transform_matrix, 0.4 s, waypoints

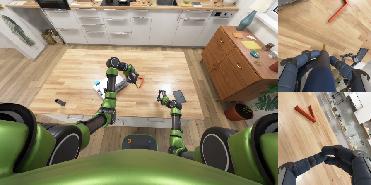R 571 -181 84, 93 30 -20, 30 -35 89, 0, tips 0 -5 128, 12 3 130, -12 5 131. L 585 65 241, -6 -30 -95, 39 -88 25, 19, tips 0 16 144, 12 -18 146, -12 -21 147. Base. Camera 101 2 876, 50 2 -87, 4 -100 0
right matrix: -0.200 0.304 0.931 0.571 0.886 -0.350 0.304 -0.181 0.419 0.886 -0.199 0.084; gripper: 0.000; thumb: 0.000 -0.005 0.128; index: 0.012 0.003 0.130; middle: -0.012 0.005 0.131
left matrix: 0.917 0.393 -0.064 0.585 0.358 -0.884 -0.302 0.065 -0.175 0.254 -0.951 0.241; gripper: 0.019; thumb: 0.000 0.016 0.144; index: 0.012 -0.018 0.146; middle: -0.012 -0.021 0.147
base: 0.000 0.000 0.000

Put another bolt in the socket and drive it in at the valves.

right matrix: -0.404 0.204 0.892 0.577 0.863 -0.240 0.445 -0.147 0.305 0.949 -0.080 0.085; thumb: 0.000 0.000 0.126; index: 0.012 0.000 0.129; middle: -0.012 -0.001 0.127
left matrix: 0.959 0.259 -0.111 0.580 0.198 -0.900 -0.388 -0.030 -0.201 0.351 -0.915 0.241; gripper: 0.004; thumb: 0.000 -0.012 0.129; index: 0.012 0.005 0.136; middle: -0.012 0.006 0.135
